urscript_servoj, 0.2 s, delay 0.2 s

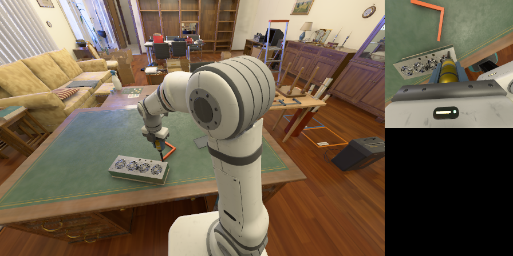R joints -34 13 111 0 56 -120, 439 253 219, 0 1 -100, -45 -89 -1, 32. Torso joints 430. Base. Camera 7 140 709, 74 -9 -66, -12 -99 0
servoj([-0.5884, 0.2341, 1.9360, -0.0017, 0.9720, -2.0860])
rq_move(180)
set_torso([0.430])
set_base([0.000, 0.000, 0.0000])

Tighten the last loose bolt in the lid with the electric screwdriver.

servoj([-0.7296, 0.3346, 1.7740, 0.0024, 1.0296, -2.0402])
rq_move(255)
